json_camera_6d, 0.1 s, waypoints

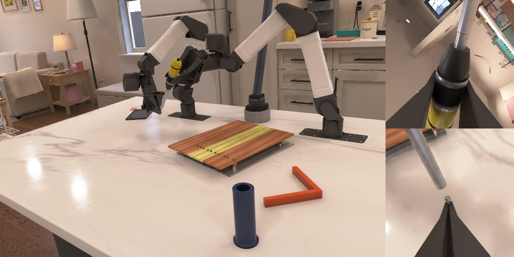R -121 -63 1200, 31 83 -46, -93 17 -32, 2. L -72 -164 1076, -78 24 -58, 54 72 -43, 31. Camera 411, -10 -94 -32
{"right": {"position": [-0.121, -0.063, 1.200], "rotation": [0.191, -0.526, -0.829, -0.932, 0.167, -0.321], "gripper": 0.002}, "left": {"position": [-0.072, -0.164, 1.076], "rotation": [-0.313, 0.650, 0.692, 0.544, 0.720, -0.430], "gripper": 0.031}}

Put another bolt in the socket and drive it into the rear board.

{"right": {"position": [-0.120, -0.069, 1.193], "rotation": [0.190, -0.523, -0.831, -0.934, 0.165, -0.318], "gripper": 0.000}, "left": {"position": [-0.072, -0.163, 1.075], "rotation": [-0.310, 0.652, 0.692, 0.544, 0.719, -0.433], "gripper": 0.026}}
